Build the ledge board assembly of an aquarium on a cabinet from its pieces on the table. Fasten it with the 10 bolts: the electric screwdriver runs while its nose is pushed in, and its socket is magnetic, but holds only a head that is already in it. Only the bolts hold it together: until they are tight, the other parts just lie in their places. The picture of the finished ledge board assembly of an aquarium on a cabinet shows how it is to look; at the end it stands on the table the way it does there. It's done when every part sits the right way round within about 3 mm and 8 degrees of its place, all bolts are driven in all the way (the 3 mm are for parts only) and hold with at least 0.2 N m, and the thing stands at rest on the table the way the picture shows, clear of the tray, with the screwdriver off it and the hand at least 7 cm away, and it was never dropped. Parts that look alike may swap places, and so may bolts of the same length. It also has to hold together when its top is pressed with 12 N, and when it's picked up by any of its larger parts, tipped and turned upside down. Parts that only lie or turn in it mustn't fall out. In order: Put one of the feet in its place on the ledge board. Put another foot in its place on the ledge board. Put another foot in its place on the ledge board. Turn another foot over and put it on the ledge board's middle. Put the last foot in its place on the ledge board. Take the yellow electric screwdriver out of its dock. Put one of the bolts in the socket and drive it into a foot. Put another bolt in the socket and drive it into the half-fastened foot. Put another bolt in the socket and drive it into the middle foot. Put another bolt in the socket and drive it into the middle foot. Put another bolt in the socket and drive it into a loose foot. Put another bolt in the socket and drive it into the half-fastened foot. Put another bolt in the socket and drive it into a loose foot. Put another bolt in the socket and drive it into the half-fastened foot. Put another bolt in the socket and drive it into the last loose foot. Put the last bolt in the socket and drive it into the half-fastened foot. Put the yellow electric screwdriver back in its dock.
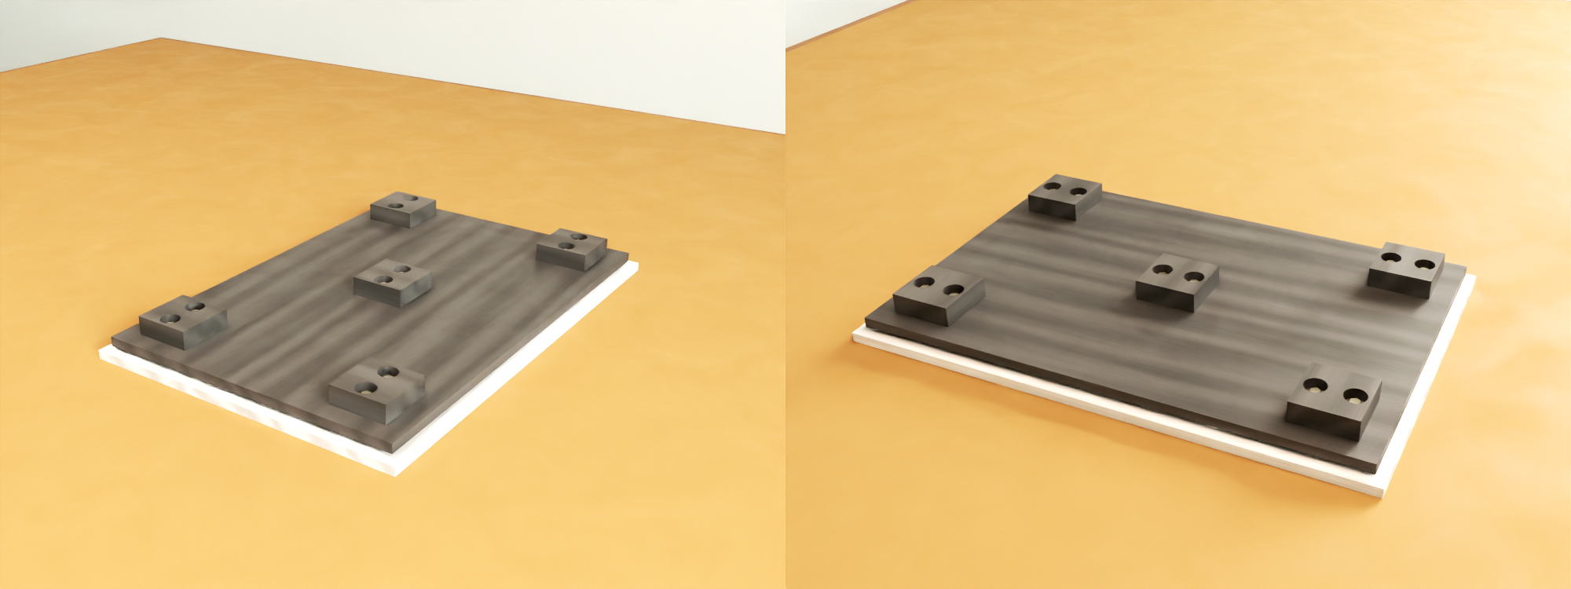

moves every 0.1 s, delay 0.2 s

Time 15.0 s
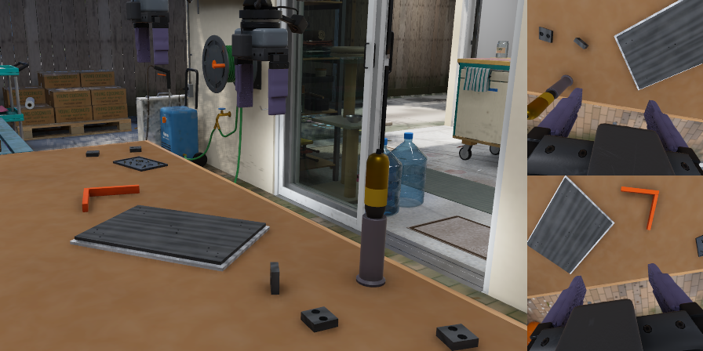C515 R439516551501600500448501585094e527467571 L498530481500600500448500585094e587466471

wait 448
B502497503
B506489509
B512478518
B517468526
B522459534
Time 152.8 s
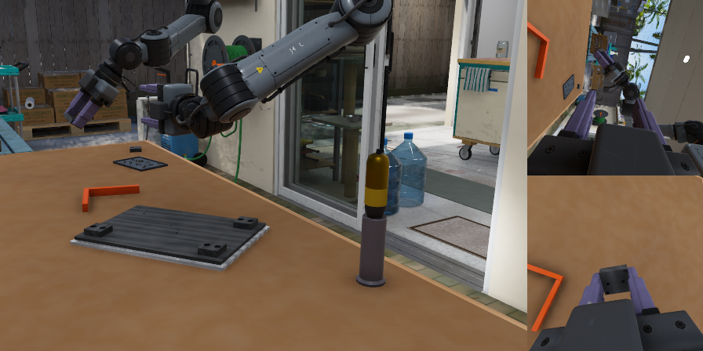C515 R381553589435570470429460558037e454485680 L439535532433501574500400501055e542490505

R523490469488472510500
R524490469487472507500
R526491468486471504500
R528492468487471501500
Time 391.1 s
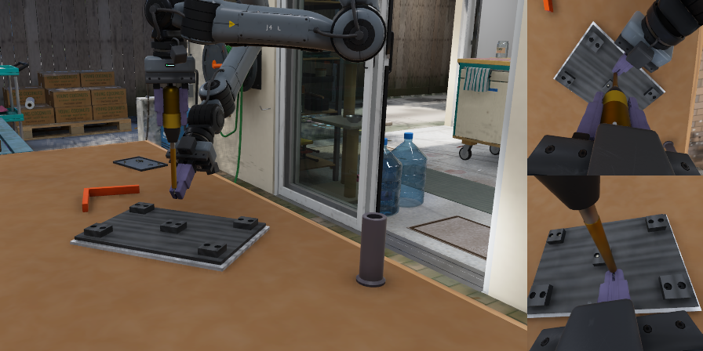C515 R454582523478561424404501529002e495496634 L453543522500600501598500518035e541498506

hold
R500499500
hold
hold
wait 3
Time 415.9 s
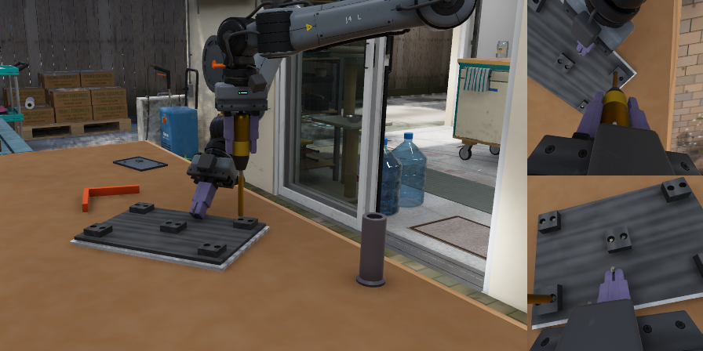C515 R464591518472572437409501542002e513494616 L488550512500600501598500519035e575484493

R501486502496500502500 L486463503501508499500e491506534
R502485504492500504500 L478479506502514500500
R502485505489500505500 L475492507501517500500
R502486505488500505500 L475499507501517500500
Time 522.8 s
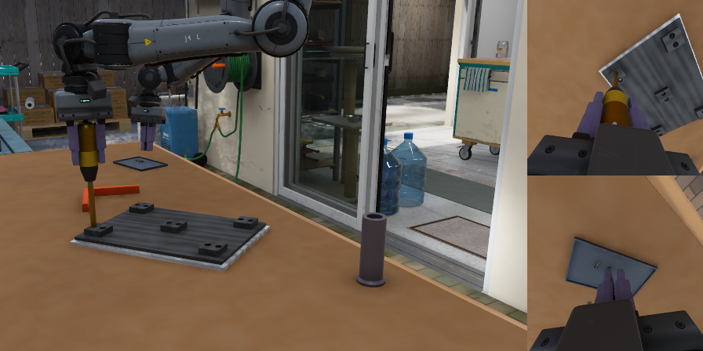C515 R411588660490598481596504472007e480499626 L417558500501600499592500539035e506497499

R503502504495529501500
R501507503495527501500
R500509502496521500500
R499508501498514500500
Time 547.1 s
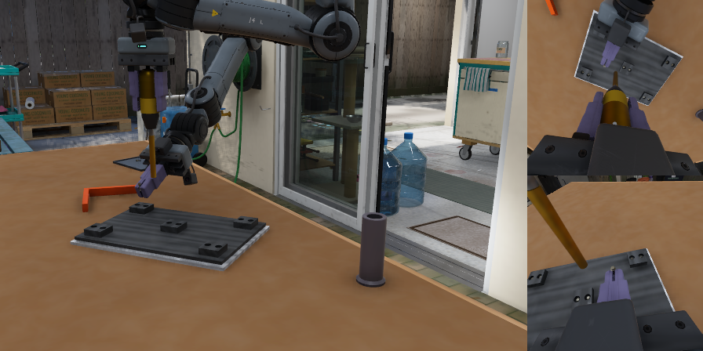C515 R438577512466545418408501539002e485499626 L445534509500600499599500487035e530498518

L490501503500487500500
L490502504500486500500
L491502505500487500500
L491501505500487500500
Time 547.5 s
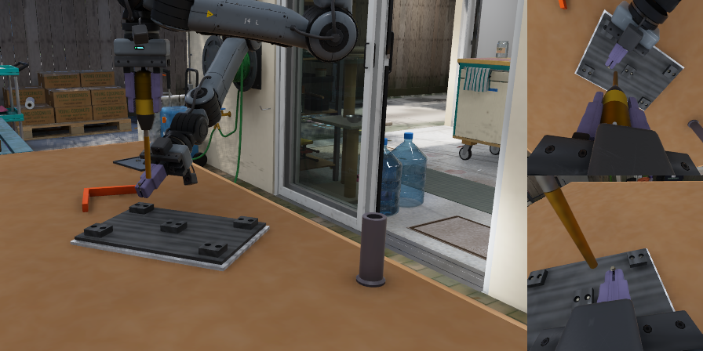C515 R438577512466545418408501539002e485499626 L441536510500600499600500508035e528498515

L491501503500488500500
L494503501500493500500
R500499500 L498505500500497500500
L501504500
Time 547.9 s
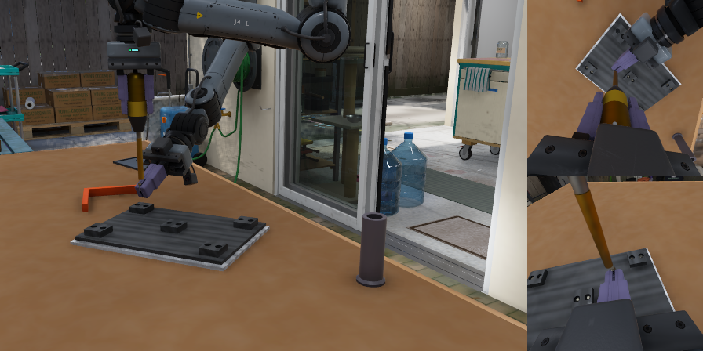C515 R438577512466545418408501539002e485499626 L438537512500600499597500523035e525499512

L502501500
L500500500
L499501501
L498500500
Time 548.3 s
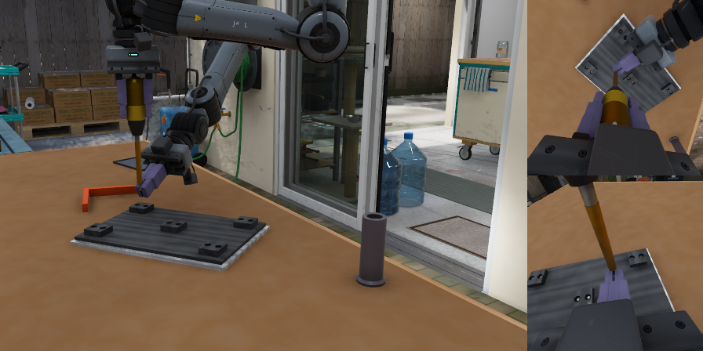C515 R438577512466545418408501539002e486499626 L438538512500600499597500525035e525499512

L498499499
R500500500
L500499498
L501500498
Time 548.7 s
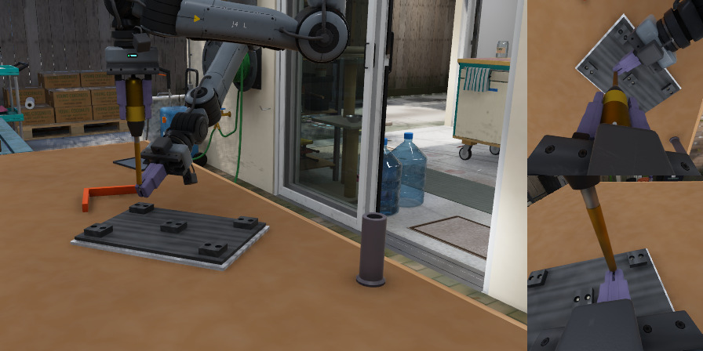C515 R438577512466545418408501539002e485499626 L437539512501600499597499525035e524499512

L502500499500501501500
L501500500499502501500
L501500501499502500500
L499500500
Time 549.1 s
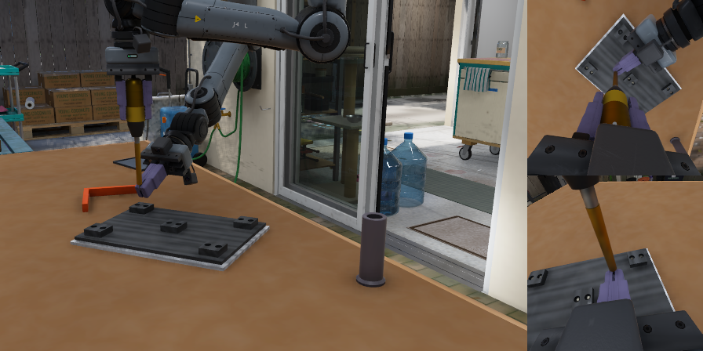C515 R438577512466545418408501539002e485499626 L438539511500600500597500523035e526499512

L499500499500498500500
L499500499500497500500
L500500499499497500500
L500500499499496500500
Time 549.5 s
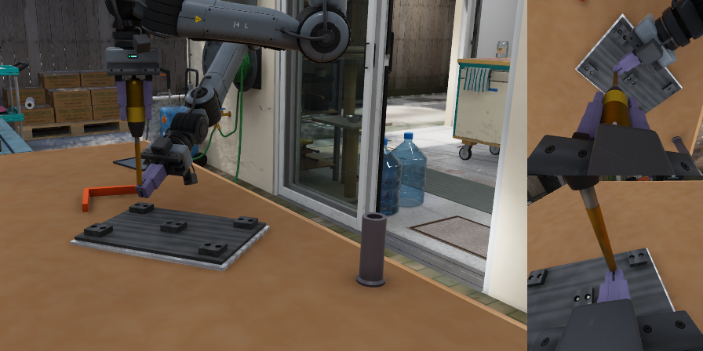C515 R438577512466545418408501539002e485499626 L438539511500600500597500524035e525499512

hold
hold
L500501500499499500500
hold
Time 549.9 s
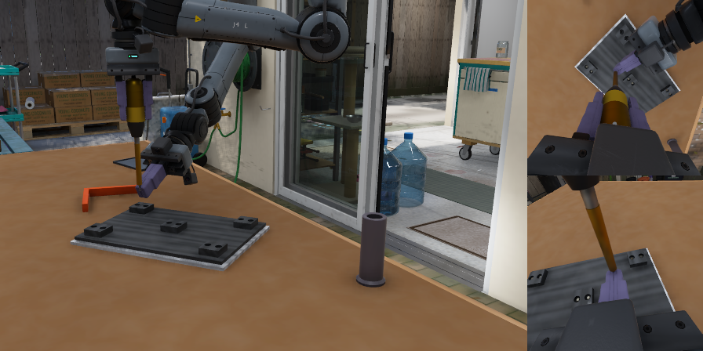C515 R438577512466545418408501539001e485499626 L438539511501600499596500528035e525499511

L500500499
hold
hold
hold
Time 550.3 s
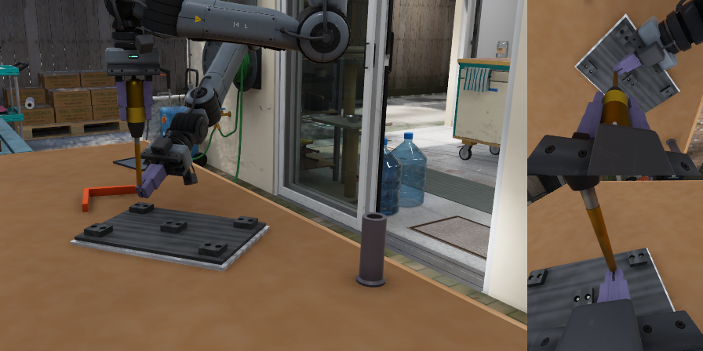C515 R438577512466546418408501539002e485499626 L438539511500600499596500529035e525499511

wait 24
R500499500499500500514
R500500500499500500512 L500500500
hold
hold
L500499500500500500500
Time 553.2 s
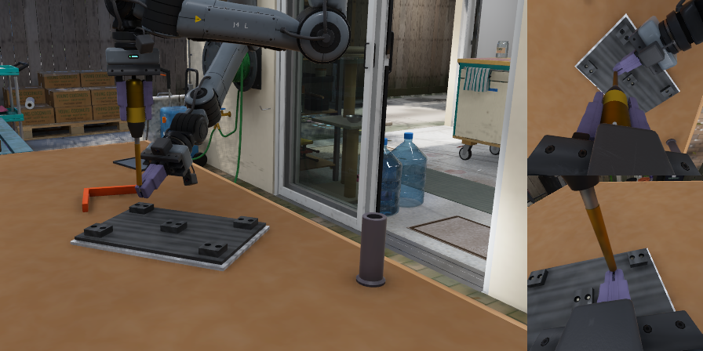C515 R438577512466545417408501539002e485499626 L438539511500600499596500529035e525499511

R500500501
R501500502501500500500
R503499508502501500500 L500499500
R505499517505502499495 L499500499
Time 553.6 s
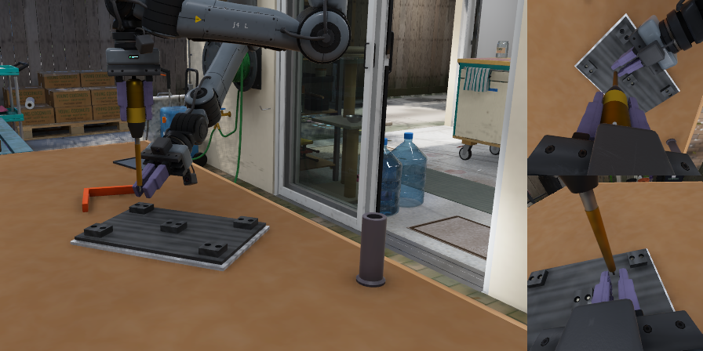C515 R438577513466545418408501539014e486499626 L438539511501600499596500529035e525499511

R502501532512504497500 L497501496500501500500
R496501544518506496500 L494502497
R490502548523508495500 L493506512500502500500
R485503549527510494500 L494510529500503500500
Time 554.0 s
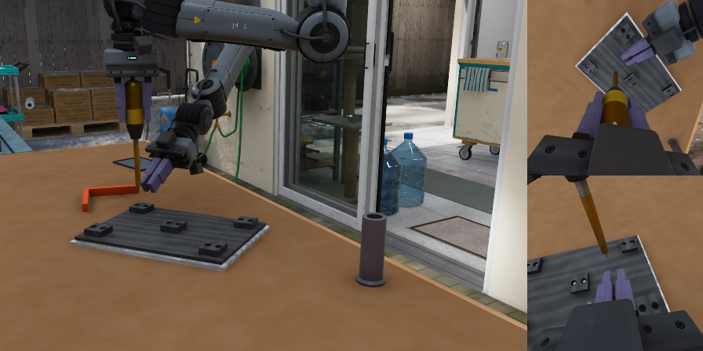C515 R439577526464560429410498544007e490496637 L436540510500600499596500528035e524499511

R483502551528511493500 L495512540500504500500
R481502552527511493500 L497513544500504500500
R481503553525510493500e490500504 L498511544500504501500
R481503552523510492500 L499510539501504500500
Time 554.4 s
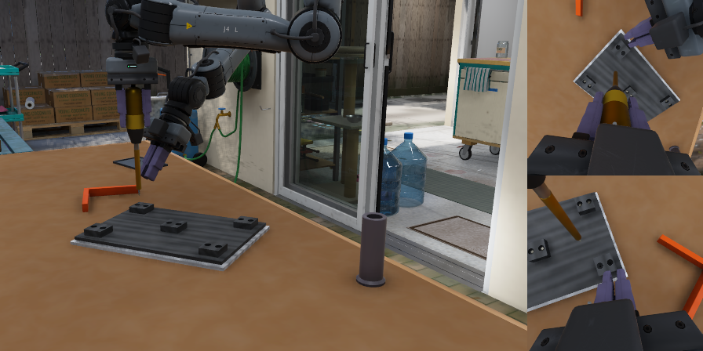C515 R431578552464588469418485555007e492495642 L435546529501600498598500522035e521499508

R481503553521510492500 L499511527501502500500
R482503554519510491500 L500511514500501500500
R482503553516510490500 L501507504
R480502550513509489500
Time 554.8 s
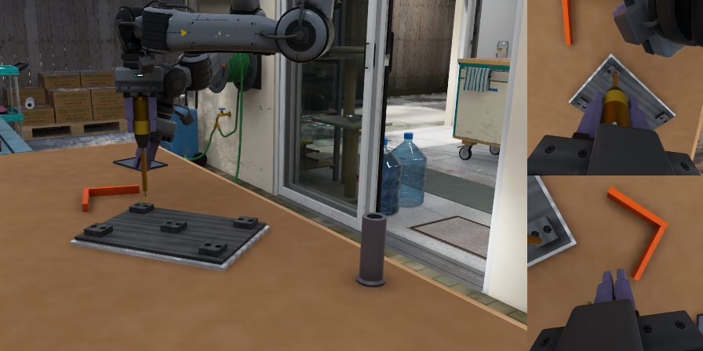C515 R425579573472596499423479561007e487495644 L434551539500600498598500519035e518499507

R481501550510508488500
R484501550507508488500
R486501551505508487500
R486500550504508486500
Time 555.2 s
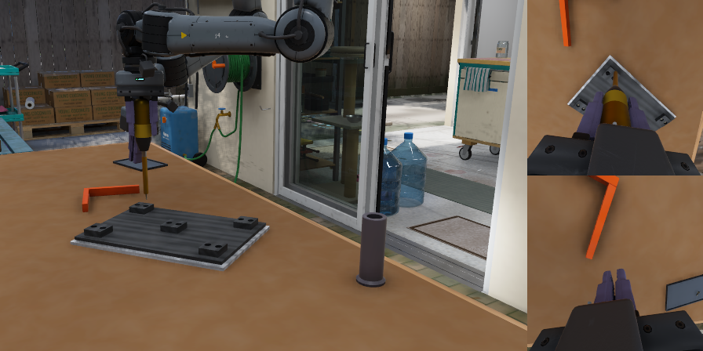C515 R417580596491598516428483567007e490496640 L435552539500600499598500519035e518499507

R485498548503508486500
R486497548501508486500
R487498547500506489500
R486500546500504492500
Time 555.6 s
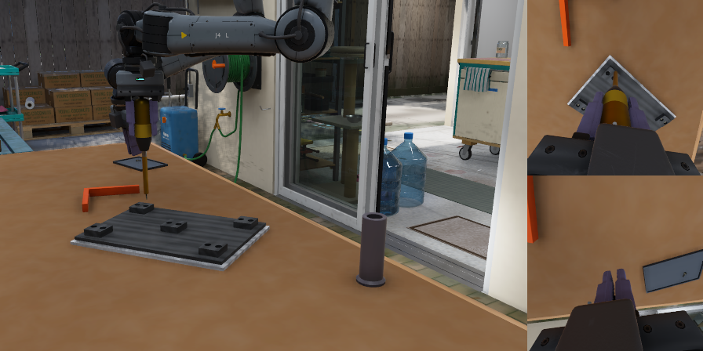C515 R412579618515597518435496575007e488498630 L435552539500600499598500519035e518499507

R484501547501503495500
R482500547
R482501547
R483503545
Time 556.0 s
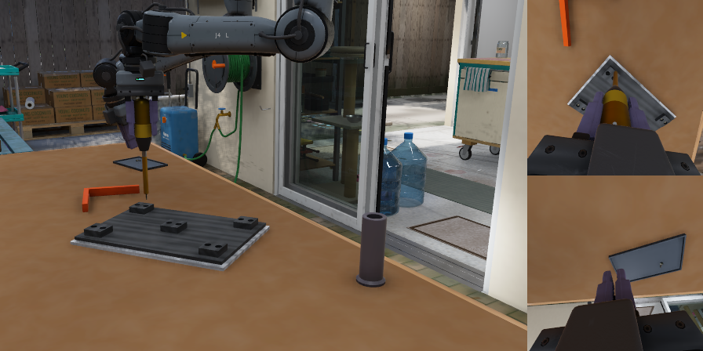C515 R404580642524596517438501578007e479498630 L435552539500600499598500519035e518499507

R484513538
R486523530
R492524517
R498519506
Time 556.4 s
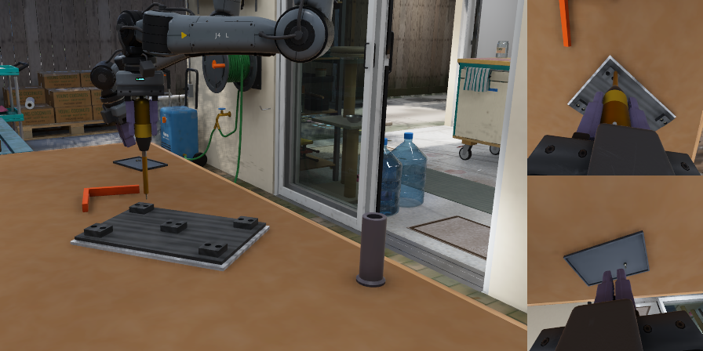C515 R399585656524596517438501578007e468496635 L435552539500600499598500519035e518499507

R501511500 L500499500
R500503499500500500500
hold
hold
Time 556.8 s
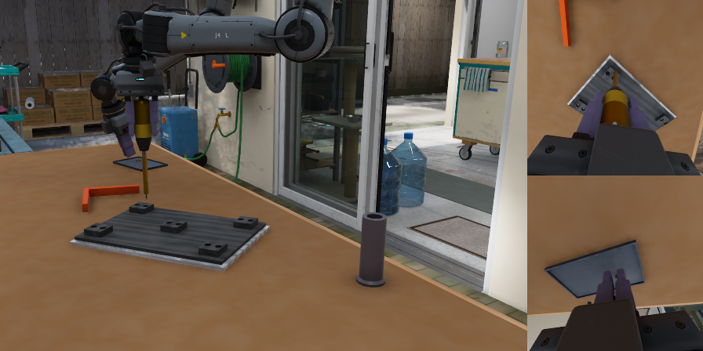C515 R398591658524595517438501578007e465495635 L435552539500600499598500519035e518499507

hold
hold
hold
hold
hold
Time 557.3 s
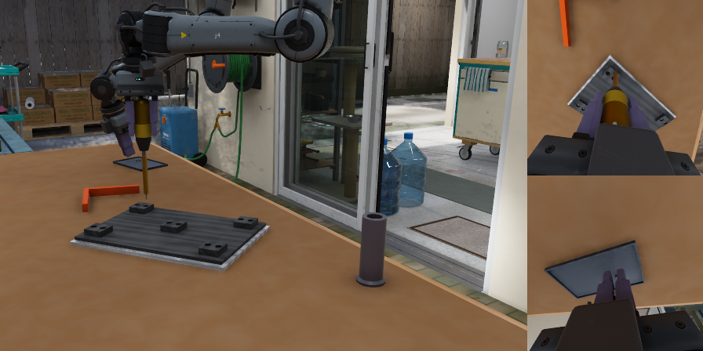C515 R398591658524596517438501578007e465495635 L435552539500600499598500519035e518499507

hold
hold
hold
hold
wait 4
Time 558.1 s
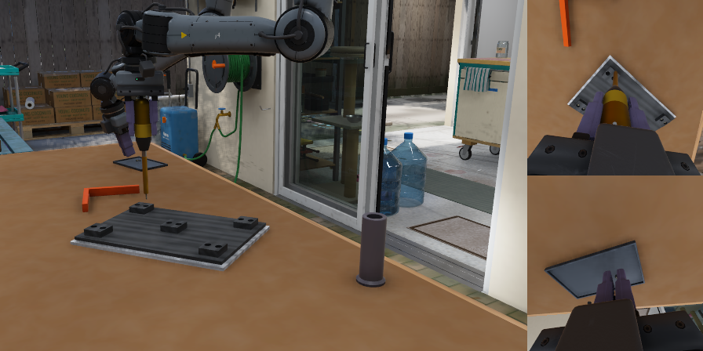C515 R398591658524596517438501578007e465495635 L435552539500600499598500519035e518499507

hold
hold
hold
hold
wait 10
